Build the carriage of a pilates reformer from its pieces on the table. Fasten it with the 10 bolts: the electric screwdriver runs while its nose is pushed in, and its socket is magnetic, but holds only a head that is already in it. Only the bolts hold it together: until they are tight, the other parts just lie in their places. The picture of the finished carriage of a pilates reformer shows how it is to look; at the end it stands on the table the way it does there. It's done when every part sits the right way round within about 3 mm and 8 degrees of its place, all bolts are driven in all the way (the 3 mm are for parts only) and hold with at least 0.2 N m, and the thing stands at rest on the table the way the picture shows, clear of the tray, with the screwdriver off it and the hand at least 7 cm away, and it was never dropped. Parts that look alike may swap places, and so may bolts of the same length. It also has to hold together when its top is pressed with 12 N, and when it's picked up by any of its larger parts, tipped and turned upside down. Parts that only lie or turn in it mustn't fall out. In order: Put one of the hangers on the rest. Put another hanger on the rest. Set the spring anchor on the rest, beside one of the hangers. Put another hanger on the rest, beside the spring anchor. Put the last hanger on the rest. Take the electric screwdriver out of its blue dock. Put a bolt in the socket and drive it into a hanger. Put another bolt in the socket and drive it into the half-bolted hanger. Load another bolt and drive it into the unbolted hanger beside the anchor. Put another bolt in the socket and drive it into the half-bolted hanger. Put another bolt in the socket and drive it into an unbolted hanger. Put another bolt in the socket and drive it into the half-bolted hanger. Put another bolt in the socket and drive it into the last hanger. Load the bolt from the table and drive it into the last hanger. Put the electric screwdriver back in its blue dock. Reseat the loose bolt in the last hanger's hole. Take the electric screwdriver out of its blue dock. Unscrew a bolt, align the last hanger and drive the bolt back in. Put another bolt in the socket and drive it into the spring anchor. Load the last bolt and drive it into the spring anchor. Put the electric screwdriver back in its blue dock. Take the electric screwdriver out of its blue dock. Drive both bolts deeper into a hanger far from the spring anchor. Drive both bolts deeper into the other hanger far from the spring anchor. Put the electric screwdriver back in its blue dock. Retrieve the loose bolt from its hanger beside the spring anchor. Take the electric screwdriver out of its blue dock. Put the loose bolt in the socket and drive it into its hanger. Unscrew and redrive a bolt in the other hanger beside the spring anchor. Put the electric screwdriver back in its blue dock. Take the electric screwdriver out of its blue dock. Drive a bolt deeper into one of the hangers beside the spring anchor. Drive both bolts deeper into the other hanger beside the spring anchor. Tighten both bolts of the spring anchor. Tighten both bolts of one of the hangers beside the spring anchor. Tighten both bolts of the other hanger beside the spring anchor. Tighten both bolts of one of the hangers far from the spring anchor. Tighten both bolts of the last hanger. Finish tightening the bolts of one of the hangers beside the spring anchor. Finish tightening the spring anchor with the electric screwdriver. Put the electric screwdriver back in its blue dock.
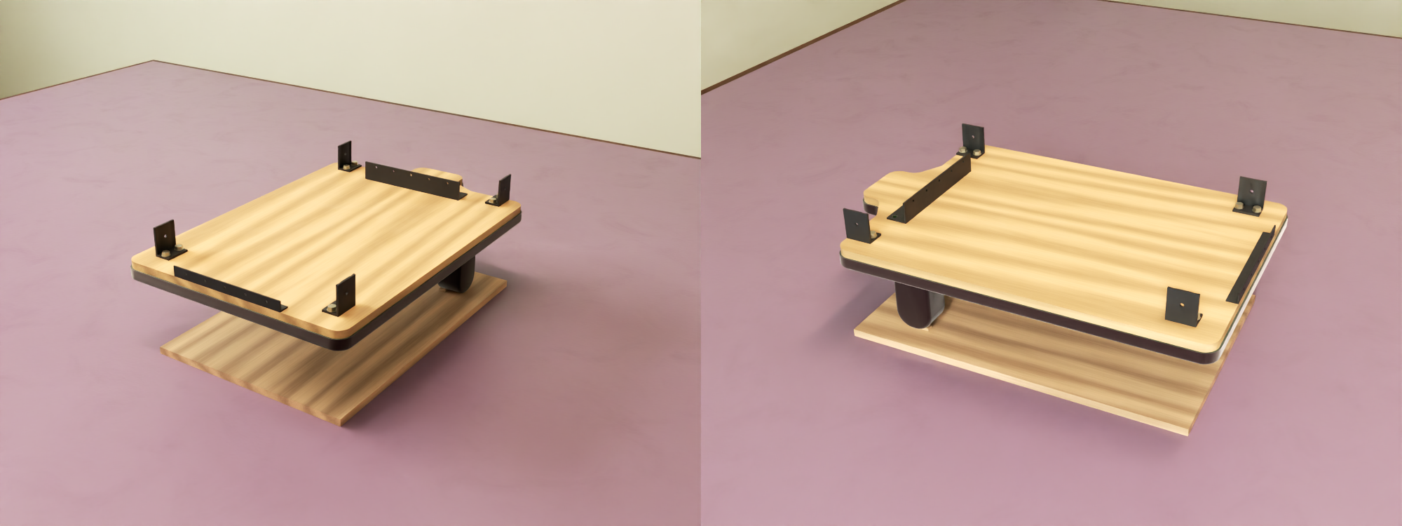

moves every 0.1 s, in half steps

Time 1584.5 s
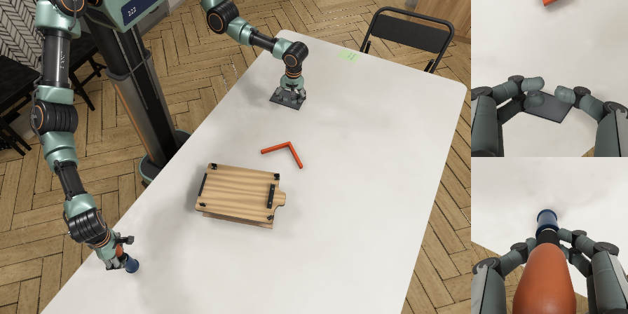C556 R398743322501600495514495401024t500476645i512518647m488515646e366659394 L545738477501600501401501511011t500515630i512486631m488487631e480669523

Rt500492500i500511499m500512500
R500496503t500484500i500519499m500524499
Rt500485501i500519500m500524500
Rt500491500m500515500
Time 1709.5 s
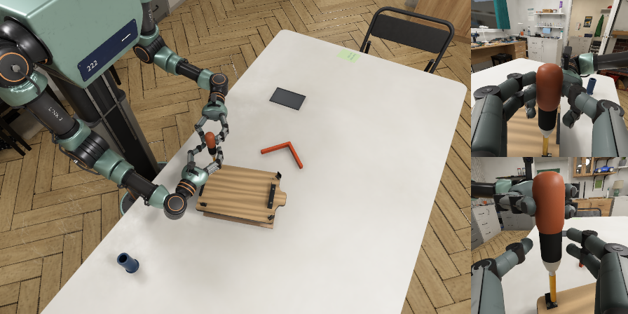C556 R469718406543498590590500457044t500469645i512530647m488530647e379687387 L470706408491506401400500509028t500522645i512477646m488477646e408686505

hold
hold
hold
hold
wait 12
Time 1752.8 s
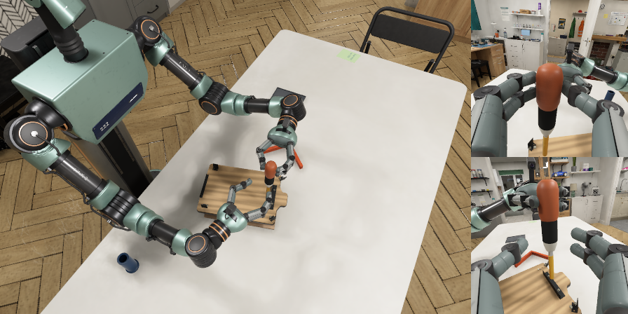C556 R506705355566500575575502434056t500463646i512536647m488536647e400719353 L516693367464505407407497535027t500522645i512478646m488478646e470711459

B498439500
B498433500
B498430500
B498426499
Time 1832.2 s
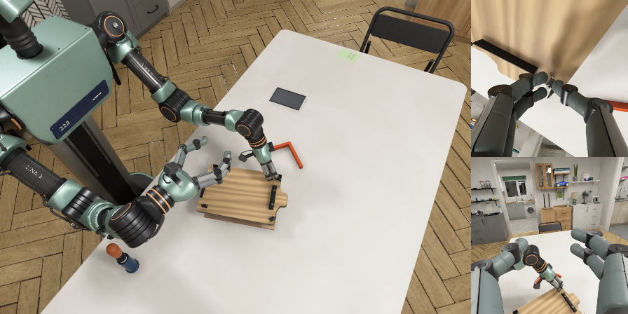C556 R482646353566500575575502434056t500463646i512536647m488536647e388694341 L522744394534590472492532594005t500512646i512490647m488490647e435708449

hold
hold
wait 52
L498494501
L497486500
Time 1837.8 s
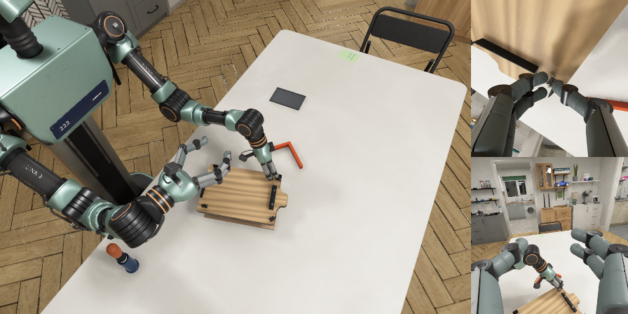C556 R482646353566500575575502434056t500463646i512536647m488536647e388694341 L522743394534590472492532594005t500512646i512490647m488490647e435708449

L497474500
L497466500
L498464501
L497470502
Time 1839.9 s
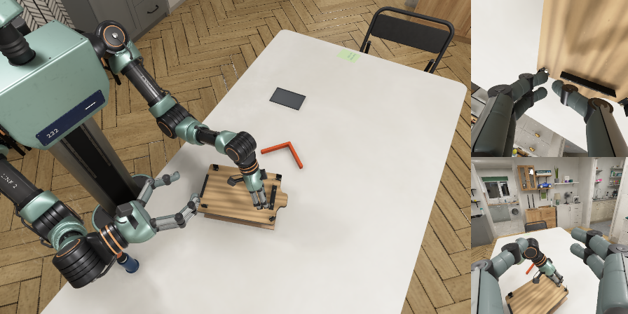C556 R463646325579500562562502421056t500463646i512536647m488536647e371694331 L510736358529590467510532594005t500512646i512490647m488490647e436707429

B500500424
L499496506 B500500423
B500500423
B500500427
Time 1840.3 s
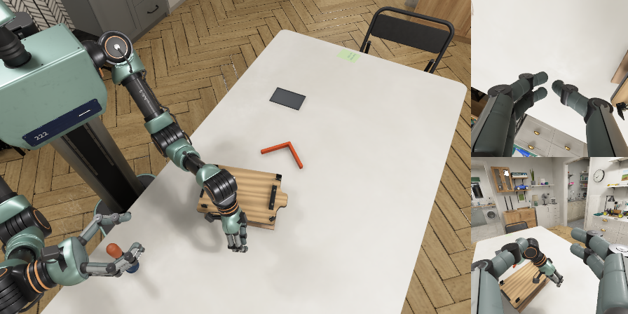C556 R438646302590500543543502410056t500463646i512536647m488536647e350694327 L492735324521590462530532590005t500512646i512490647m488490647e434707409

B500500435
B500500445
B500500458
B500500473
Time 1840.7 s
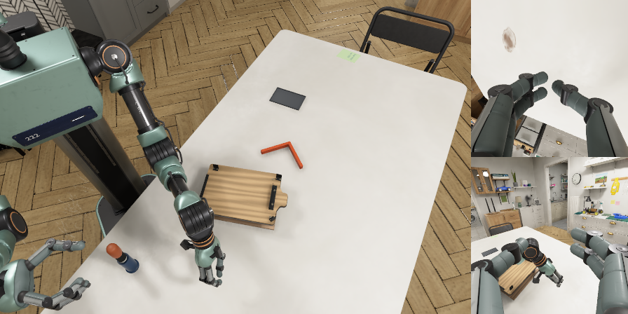C556 R419646289595500530530502405056t500463646i512536647m488536647e333694327 L475735303515590459542531585005t500512646i512490647m488490647e430707394

B500500487
hold
hold
hold
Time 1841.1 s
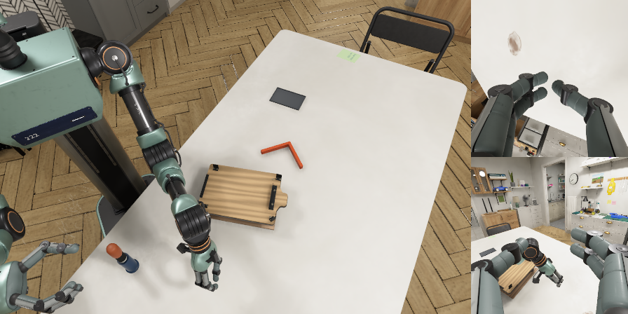C556 R417646288596500528528502404056t500463646i512536647m488536647e331694327 L473735302515590459543532584005t500512646i512490647m488490647e429707392

hold
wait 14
L501498504
L507500512502504499500
L518504524506510498500
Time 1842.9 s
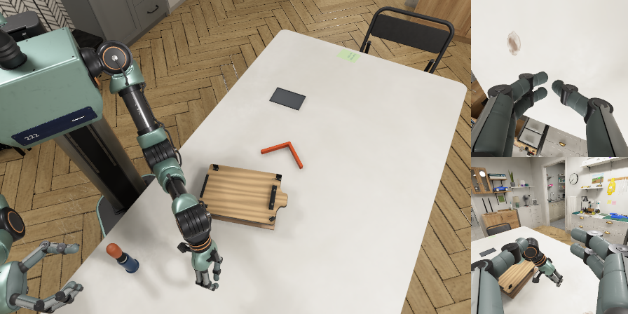C556 R417646288596500528528502404056t500463646i512536647m488536647e331694327 L474736302514590459544531584005t500512646i512490647m488490647e430707393

L534506542509518496500
L548508559512526493500
L556508573517534493500
L561508582520538493500
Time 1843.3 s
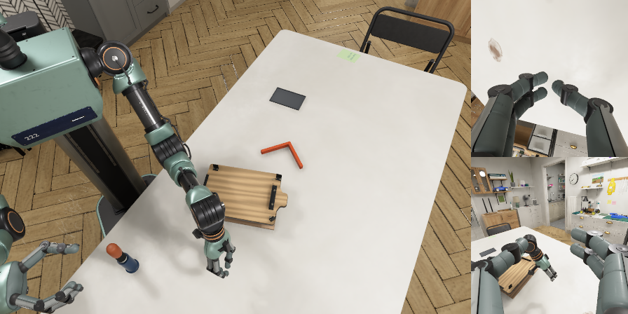C556 R417646288596500528528502404056t500463646i512536647m488536647e331694327 L483738313511593465560522577005t500512646i512490647m488490647e437707399

L560504585518538494500
L560500588518540494500
L557494590516542495500
L552492591516542495500
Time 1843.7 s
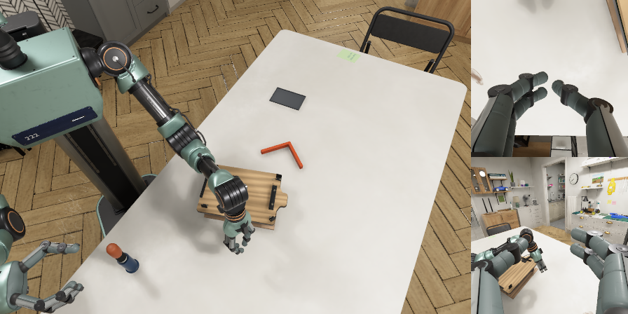C556 R417646289596500528528502404056t500463646i512536647m488536647e331694327 L495738331507596474580510559005t500512646i512490647m488490647e449706409

L552490594516544495500
L548484592516544498500
L546476593514544499500
L542474593514544499500
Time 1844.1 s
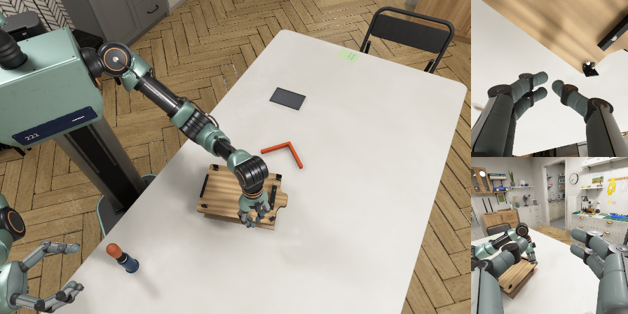C556 R417646289596500528528502404056t500463646i512536647m488536647e331694327 L505735350502599483595504532005t500512646i512490647m488490647e459702420

L537476594514546502500
L536484595512548503500
L536498595512548503500
L535510594511546504500
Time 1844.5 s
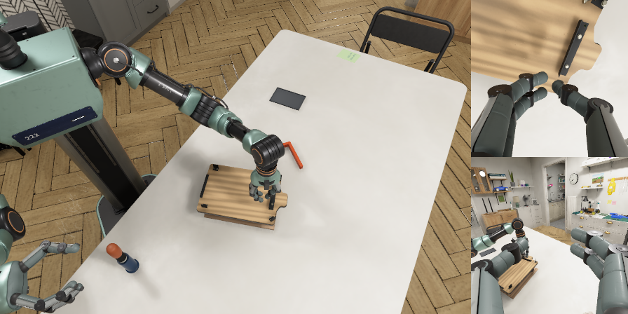C556 R417646289596500528528502404056t500463646i512536647m488536647e331694327 L514733370496600493600504499005t500512646i512490647m488490647e467697433

L535516591509546506500
L533520588509546506500
L527522577506538505500
L517522557504528502500
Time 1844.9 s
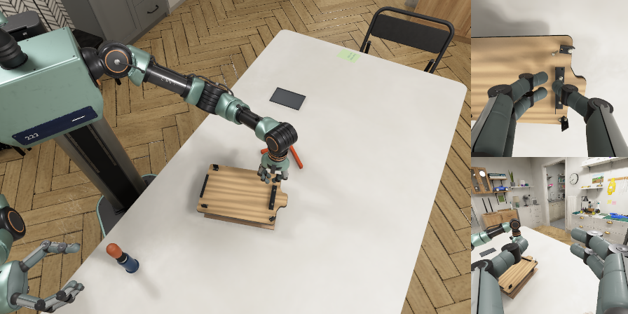C556 R418646289596500528528502404056t500463646i512536647m488536647e331694327 L521737387491600501595509470005t500512646i512490647m488490647e470692443

L510520537503518500500
L501518519503510500500
L498512507
L496508501
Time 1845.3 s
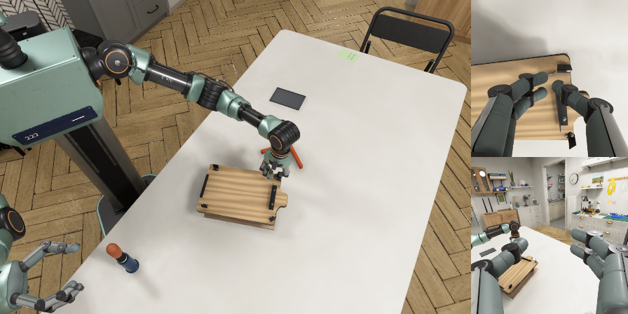C556 R417646289596500528528502404056t500463646i512536647m488536647e331694327 L522741393490599503592510461005t500512646i512490647m488490647e470692445

hold
hold
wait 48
L497498502
L497502502497500500500
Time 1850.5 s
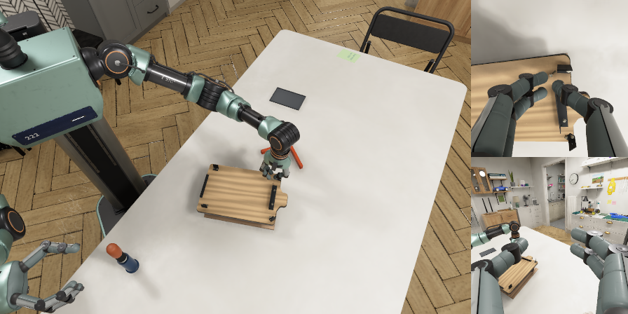C556 R417646289596500528528502404056t500463646i512536647m488536647e331694327 L522742393490599503592510462005t500512646i512490647m488490647e470693445

L497508500
L496514498
L496514498498500501500
L496512498
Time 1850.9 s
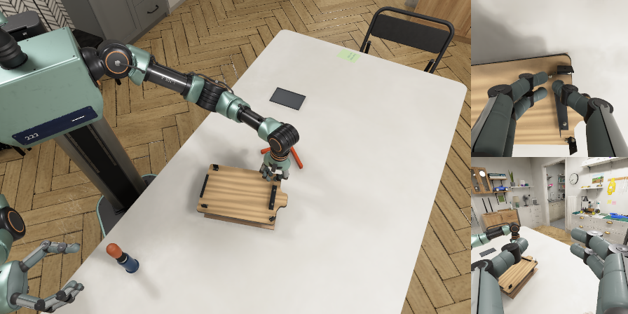C556 R417646289596500528528502404056t500463646i512536647m488536647e331694327 L522745392490599502592510461005t500512646i512490647m488490647e469693445

L497508500
L496506501
L497504502
L496502501
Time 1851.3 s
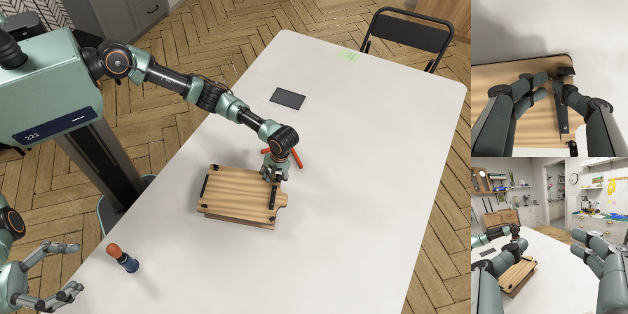C556 R417646289596500528528502404056t500463646i512536647m488536647e331694327 L522747392490599501592510461005t500512646i512490647m488490647e469694445

L497500502
hold
hold
hold
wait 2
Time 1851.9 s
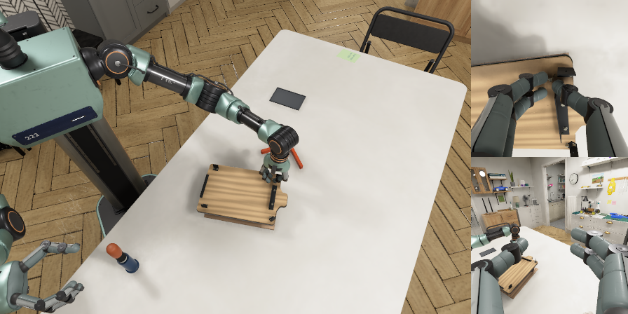C556 R417646289596500528528502404056t500463646i512536647m488536647e331694327 L522747392490599501592510461005t500512646i512490647m488490647e469694445

hold
hold
hold
L496500501
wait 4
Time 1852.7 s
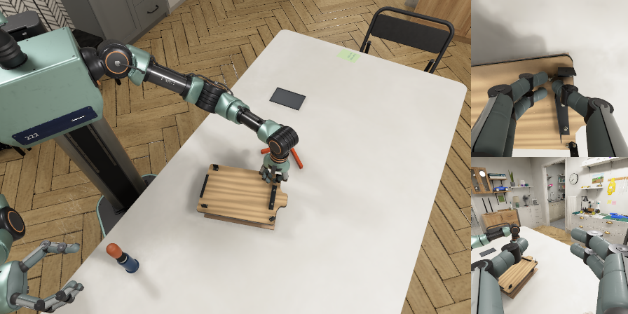C556 R417646289596500528528502404056t500463646i512536647m488536647e331694327 L522747392490599501592510461005t500512645i512490647m488490647e469694445

hold
hold
hold
hold
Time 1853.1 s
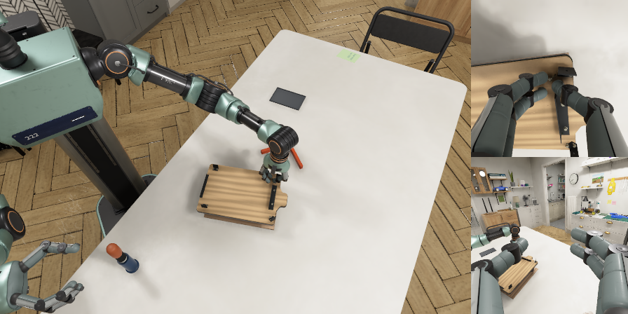C556 R417646289596500528528502404056t500463646i512536647m488536647e331694327 L522747392490599501592510461005t500512645i512490647m488490647e469694445

hold
L498498501
L498496501t500495500i500505500m500505500
hold
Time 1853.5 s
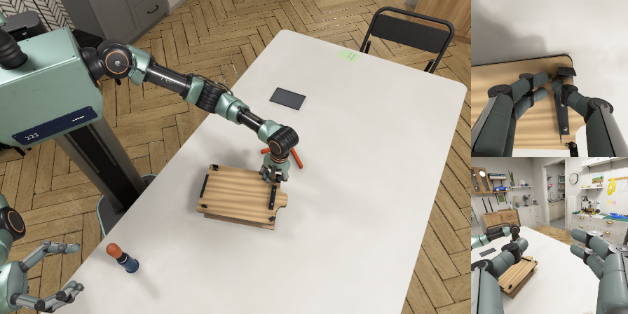C556 R417646289596500528528502404056t500463646i512536647m488536647e331694327 L522747392490599502592510461003t500511645i512490647m488490647e469694445

Lt500495500i500506500m500505500
Lt500498499i500502499m500502499
Lt500497499i500503499m500503499
hold
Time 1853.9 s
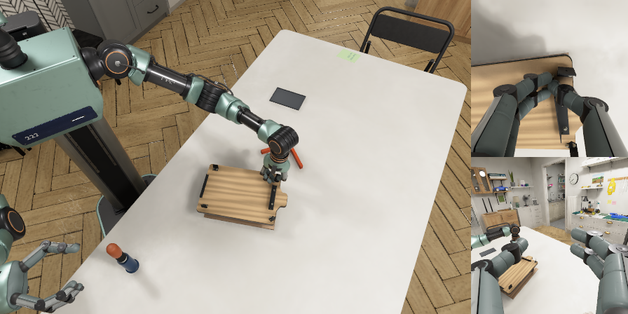C556 R417646289596500528528502404056t500463646i512536647m488536647e331694327 L522747392490599502592510461000t500506645i512495646m488495646e469694445

hold
hold
hold
hold
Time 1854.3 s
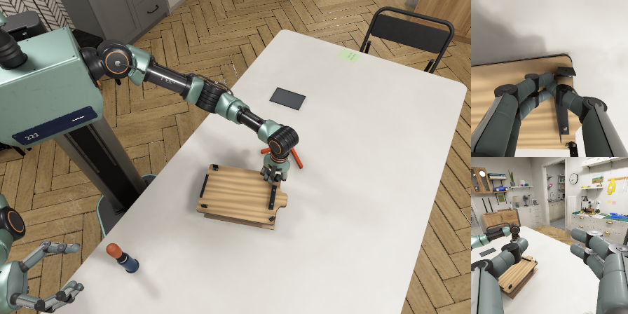C556 R417646289596500528528502404056t500463646i512536647m488536647e331694327 L522747392490599502592510461000t500504644i512497646m488497646e469694445

hold
hold
hold
hold
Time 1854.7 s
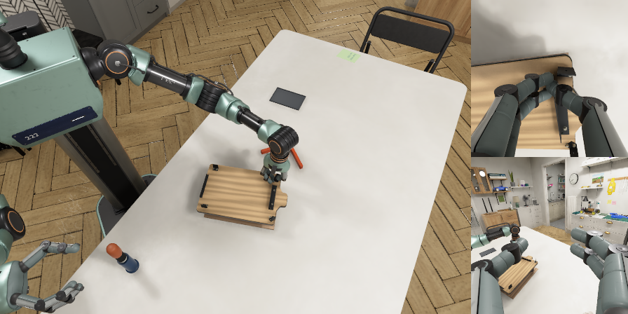C556 R417646289596500528528502404056t500463646i512536647m488536647e331694327 L522747392490599502592510461000t500504644i512497646m488497646e469694445

hold
hold
hold
hold
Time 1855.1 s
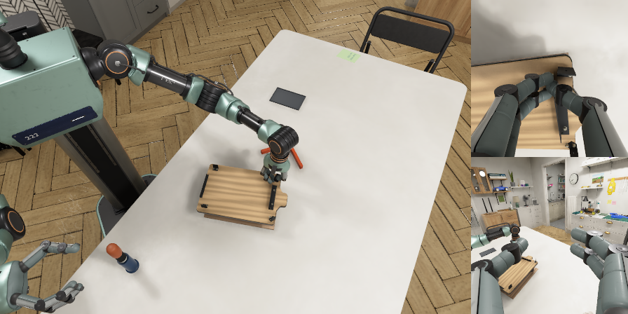C556 R417646289596500528528502404056t500463646i512536647m488536647e331694327 L522747392490599502592510461000t500504644i512497646m488497646e469694445

hold
hold
hold
hold
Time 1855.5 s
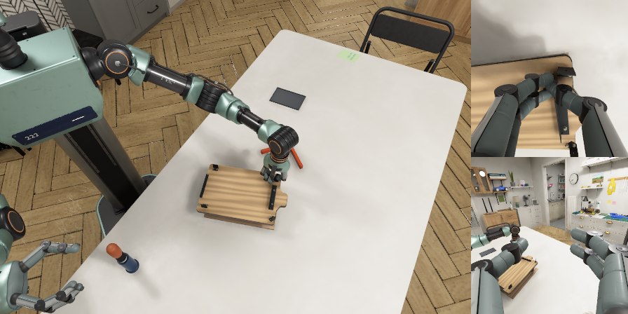C556 R417646289596500528528502404056t500463646i512536647m488536647e331694327 L522747392490599502592510461000t500504644i512497646m488497646e469694445

hold
hold
hold
hold
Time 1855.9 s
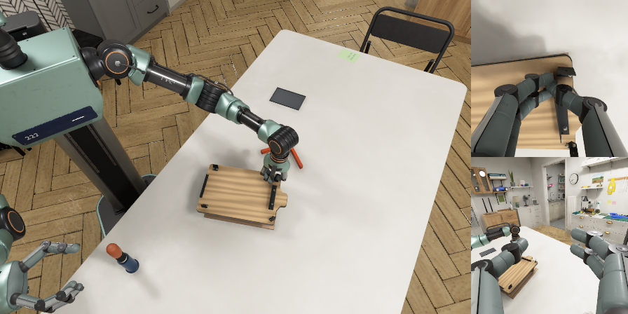C556 R417646289596500528528502404056t500463646i512536647m488536647e331694327 L522747392490599502592510461000t500504644i512497646m488497646e469694445

hold
hold
hold
hold
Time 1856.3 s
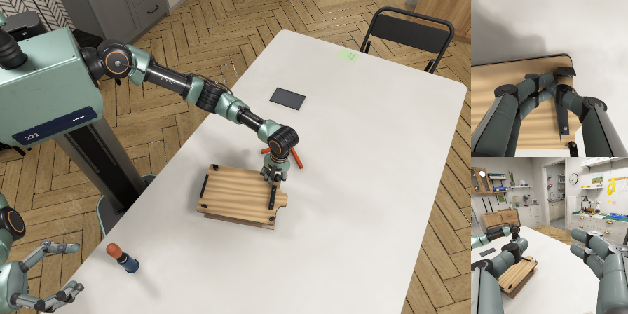C556 R417646289596500528528502404056t500463646i512536647m488536647e331694327 L522747392490599502592510461000t500504644i512497646m488497646e469694445

hold
hold
hold
hold
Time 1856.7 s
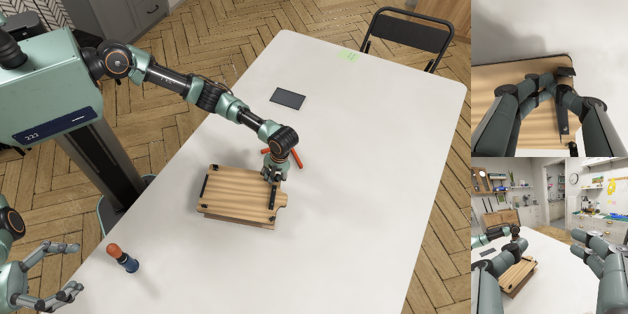C556 R417646289596500528528502404056t500463646i512536647m488536647e331694327 L522747392490599502592510461000t500504644i512497646m488497646e469694445

hold
hold
hold
hold
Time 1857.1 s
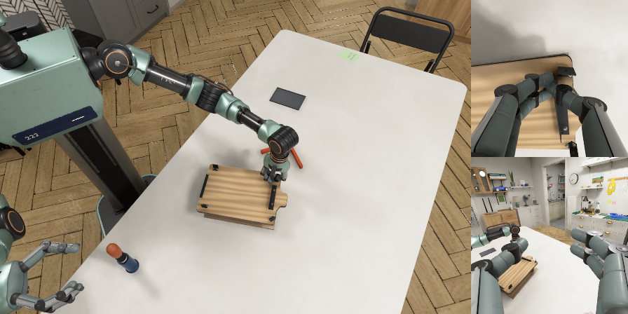C556 R417646289596500528528502404056t500463646i512536647m488536647e331694327 L522747392490599502592510461000t500504644i512497646m488497646e469694445

hold
hold
hold
hold
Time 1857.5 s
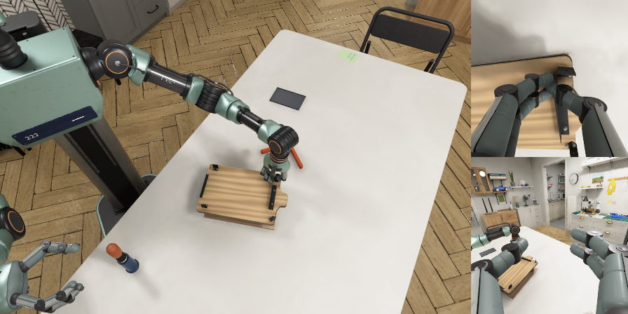C556 R417646289596500528528502404056t500463646i512536647m488536647e331694327 L522747392490599502592510461000t500504644i512497646m488497646e469694445

hold
hold
hold
hold
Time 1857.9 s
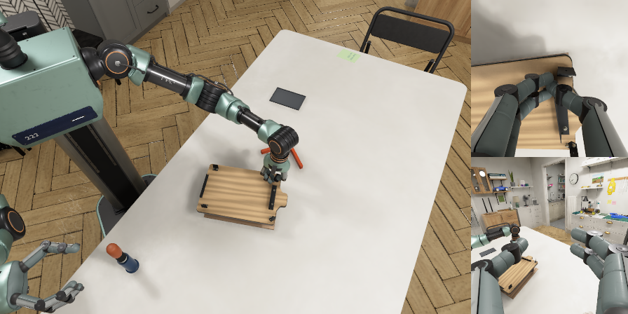C556 R417646289596500528528502404056t500463646i512536647m488536647e331694327 L522747392490599502592510461000t500504644i512497646m488497646e469694445

hold
hold
hold
hold
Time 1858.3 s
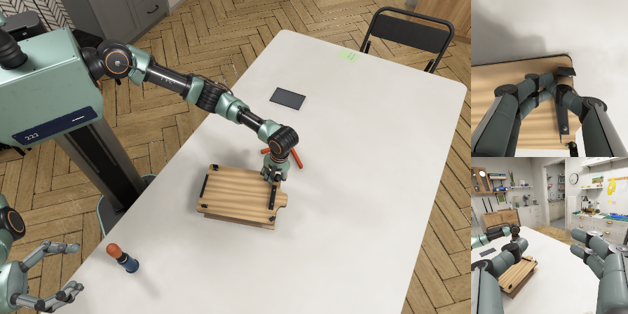C556 R417646289596500528528502404056t500463646i512536647m488536647e331694327 L522747392490599502592510461000t500504644i512497646m488497646e469694445

hold
hold
hold
hold
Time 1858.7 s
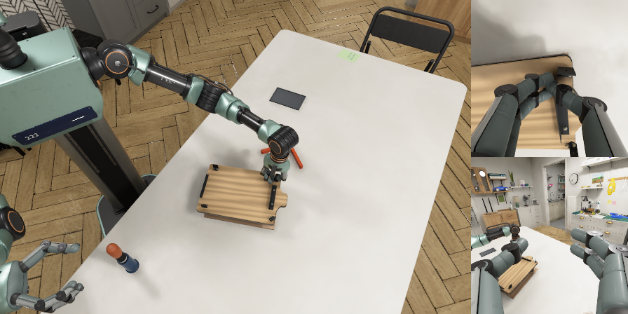C556 R417646289596500528528502404056t500463646i512536647m488536647e331694327 L522747392490599502592510461000t500504644i512497646m488497646e469694445

hold
hold
hold
hold
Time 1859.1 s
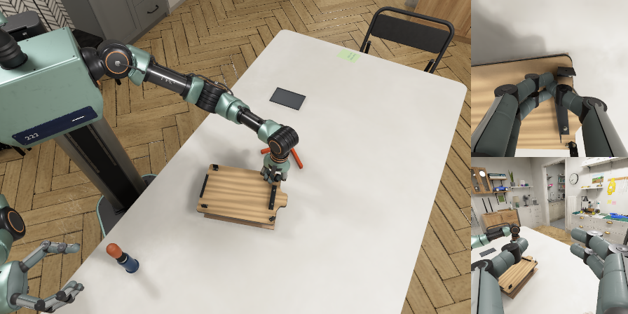C556 R417646289596500528528502404056t500463646i512536647m488536647e331694327 L522747392490599502592510461000t500504644i512497646m488497646e469694445

hold
hold
hold
hold
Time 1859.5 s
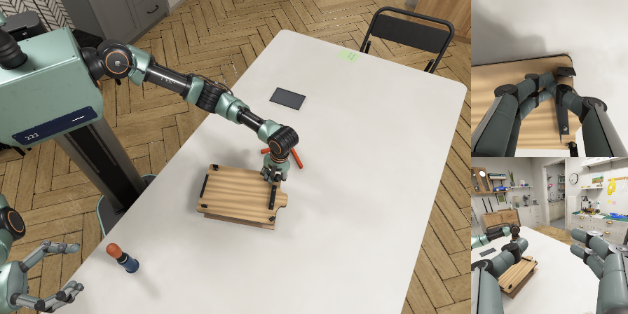C556 R417646289596500528528502404056t500463646i512536647m488536647e331694327 L522747392490599502592510461000t500504644i512497646m488497646e469694445

hold
hold
L496498501
L493498500
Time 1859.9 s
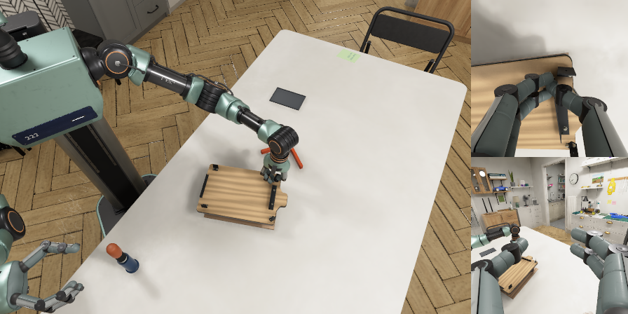C556 R417646289596500528528502404056t500463646i512536647m488536647e331694327 L522747392490599502592510461000t500504644i512497646m488497646e469694445

L488498501
L486496501
L483496500
L483496500
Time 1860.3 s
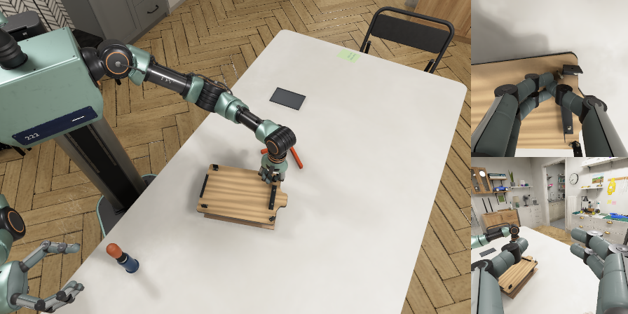C556 R418646289596500528528502404056t500463646i512536647m488536647e331694327 L520747392490599502592510461000t500504644i512497646m488497646e468695447

L482496499
L483496497
L483496497
L484498499
